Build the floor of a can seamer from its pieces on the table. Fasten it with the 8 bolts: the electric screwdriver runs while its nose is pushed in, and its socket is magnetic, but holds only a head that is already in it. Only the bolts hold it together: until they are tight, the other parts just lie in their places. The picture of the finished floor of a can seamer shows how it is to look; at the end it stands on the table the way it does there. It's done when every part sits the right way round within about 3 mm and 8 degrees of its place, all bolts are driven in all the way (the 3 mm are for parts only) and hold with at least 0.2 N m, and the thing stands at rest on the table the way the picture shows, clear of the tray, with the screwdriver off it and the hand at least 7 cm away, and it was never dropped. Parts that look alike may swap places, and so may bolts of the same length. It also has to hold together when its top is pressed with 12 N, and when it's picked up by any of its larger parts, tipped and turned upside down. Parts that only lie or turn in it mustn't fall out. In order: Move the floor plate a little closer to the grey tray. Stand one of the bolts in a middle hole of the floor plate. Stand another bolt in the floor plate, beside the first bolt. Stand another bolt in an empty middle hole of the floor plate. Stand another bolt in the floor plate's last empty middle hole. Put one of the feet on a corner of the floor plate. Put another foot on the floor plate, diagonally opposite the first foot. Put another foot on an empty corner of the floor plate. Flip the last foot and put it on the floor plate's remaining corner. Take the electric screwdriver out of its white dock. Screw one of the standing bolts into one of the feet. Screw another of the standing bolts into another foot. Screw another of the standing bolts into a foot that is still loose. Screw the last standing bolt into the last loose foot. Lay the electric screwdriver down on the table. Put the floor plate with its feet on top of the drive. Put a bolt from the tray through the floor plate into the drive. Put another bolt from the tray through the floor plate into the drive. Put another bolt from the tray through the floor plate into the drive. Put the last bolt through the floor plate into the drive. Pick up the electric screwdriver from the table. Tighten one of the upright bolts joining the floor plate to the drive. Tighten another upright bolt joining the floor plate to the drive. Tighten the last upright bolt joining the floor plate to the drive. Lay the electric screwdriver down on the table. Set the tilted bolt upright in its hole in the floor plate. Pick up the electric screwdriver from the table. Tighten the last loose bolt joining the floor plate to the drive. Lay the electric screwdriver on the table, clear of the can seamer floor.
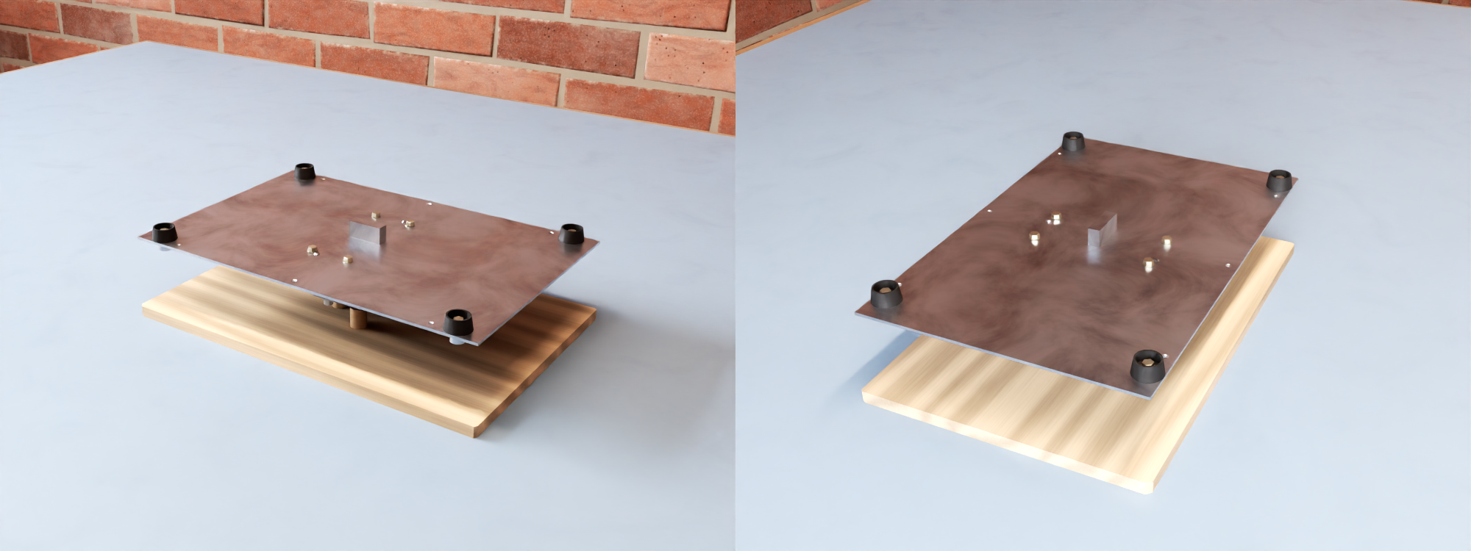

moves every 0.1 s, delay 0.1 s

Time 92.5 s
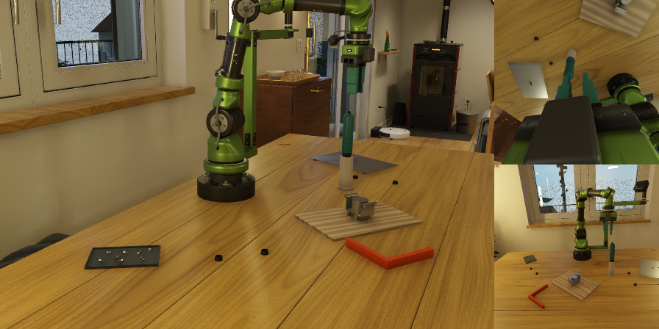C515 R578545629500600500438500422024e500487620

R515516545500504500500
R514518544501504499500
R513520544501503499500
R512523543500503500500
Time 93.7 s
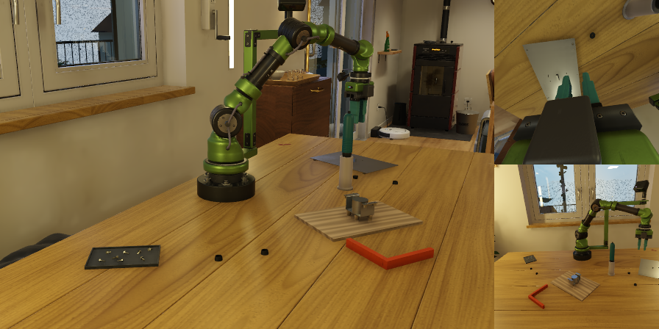C515 R592577686499600500427499432024e534503634

R506534535500503500500
R506534534500503500500
R506533531500503499500
R504531527
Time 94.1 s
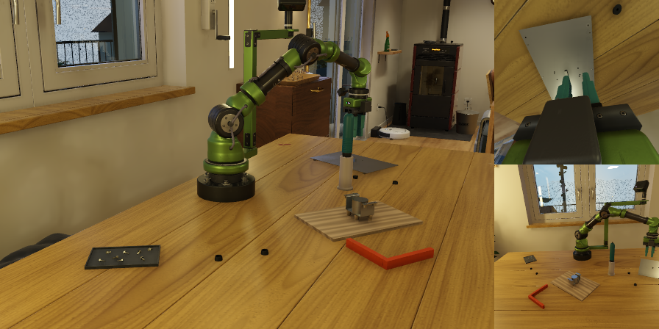C515 R594592702499600499423499436024e542515645

R503528523501501499500
R502525517
R501521512
R501517507
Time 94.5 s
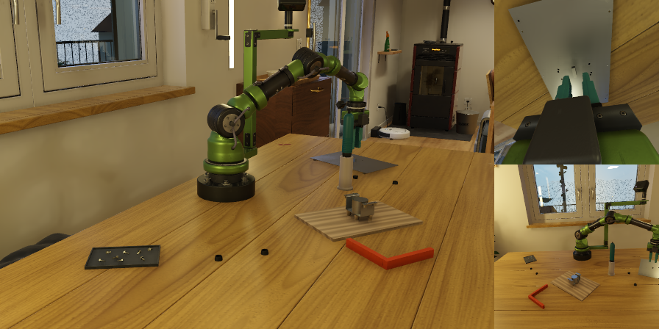C515 R595604711500600500423500437024e546525654

R501511503
R500505502500500500500
R500501501
hold
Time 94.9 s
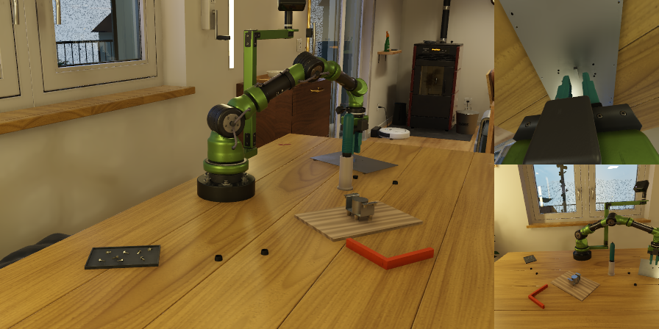C515 R595608713500600500422500437024e547528656

hold
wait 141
R500502500
R500506499
R500509499
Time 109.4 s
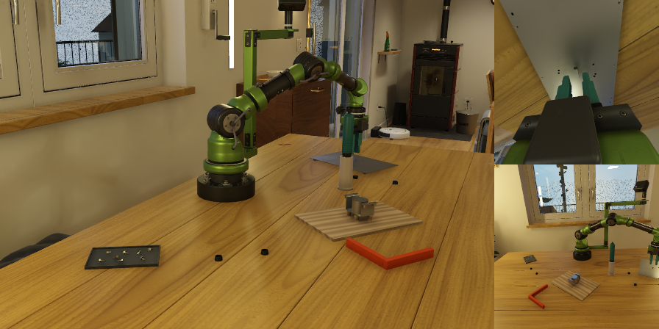C515 R595608712500600500422500437024e547528656

R501510499
R501509500
R500508500
R500506500
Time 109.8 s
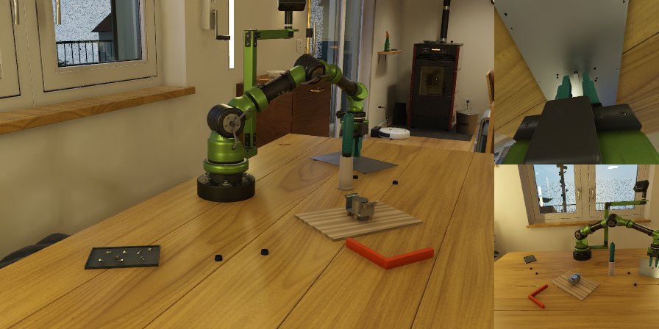C515 R595613712500600500422500437024e548530656

R500505500
R500503500
R500502500
hold
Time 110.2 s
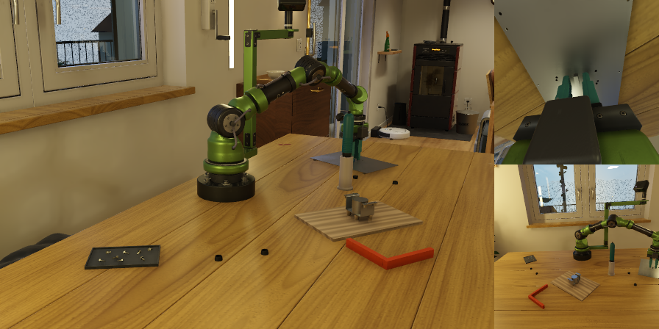C515 R595615712500600500422500437024e548531656

R500501500500500500476
hold
hold
hold
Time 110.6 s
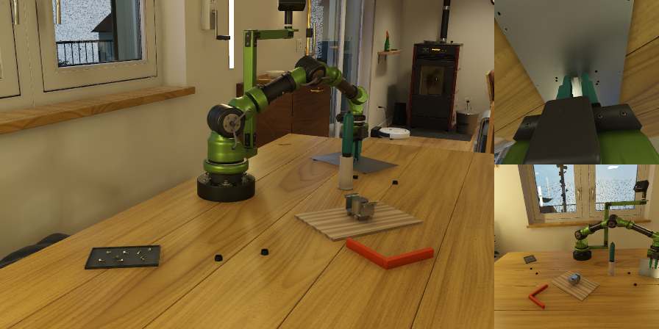C515 R595615712500600500422500437014e548531656

hold
hold
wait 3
Re489494512
hold
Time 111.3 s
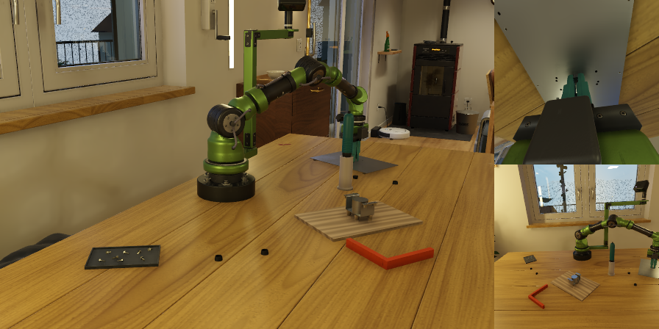C515 R595615712500600500422500437007e548531656

hold
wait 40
R500496500
R500489500
R497479500
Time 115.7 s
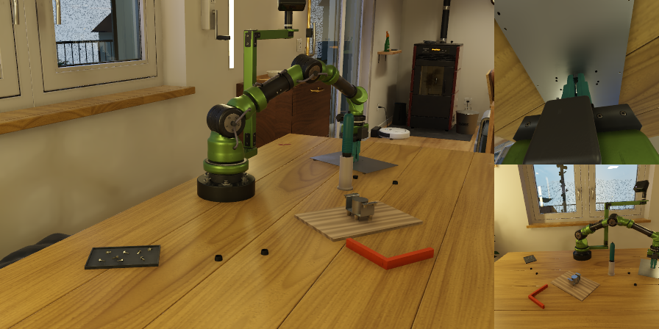C515 R595615712500600500422500437007e546530659

R493470499
R484468498500498500500e492476487
R474469496500496500500
R467472494500495500500
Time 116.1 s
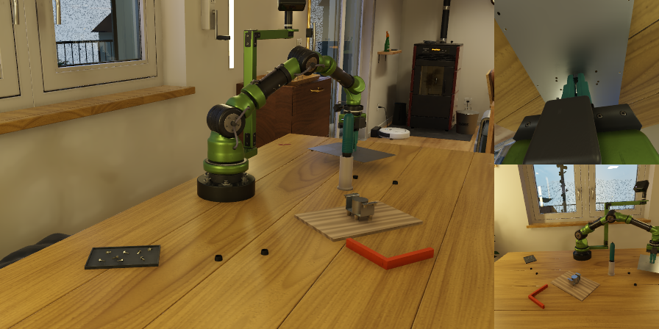C515 R591605711500600500423500436007e543522656

R465475493500494500500
R462479492500494501500
R460484491500495501500
R459492490500495500500
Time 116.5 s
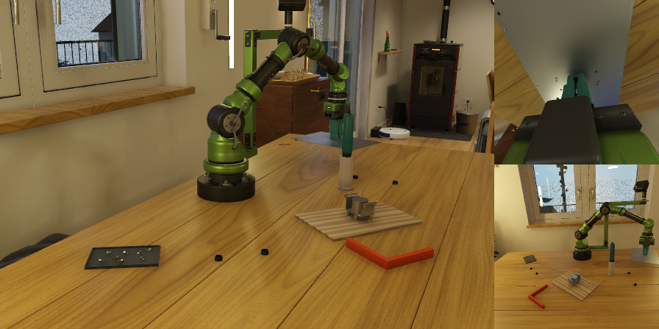C515 R576594708500600500429500429007e534508649

R458502490500495500500
R460512490500495501500
R463518489500495501500
R468520490500495501500
